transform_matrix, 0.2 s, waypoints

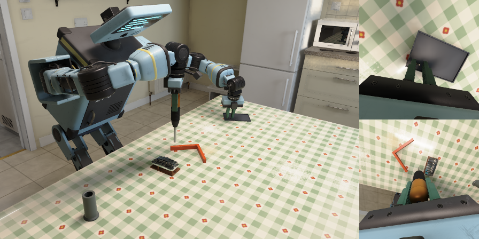R 491 -19 1010, 0 0 -100, 50 -87 0, 34. L 478 519 783, -16 18 -97, 75 66 0, 17. Base. Camera 1109 -866 1429, -52 74 -41, 81 59 3
right matrix: 0.866 0.499 0.003 0.491 0.499 -0.866 0.001 -0.019 0.003 0.000 -1.000 1.010; gripper: 0.034
left matrix: -0.644 0.748 -0.157 0.478 0.726 0.663 0.182 0.519 0.241 0.003 -0.971 0.783; gripper: 0.017
base: 0.000 0.000 0.000

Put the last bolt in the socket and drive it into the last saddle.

right matrix: 0.866 0.499 0.003 0.491 0.499 -0.866 0.001 -0.019 0.004 0.000 -1.000 1.011; gripper: 0.000
left matrix: -0.645 0.748 -0.156 0.477 0.726 0.663 0.182 0.520 0.240 0.004 -0.971 0.781
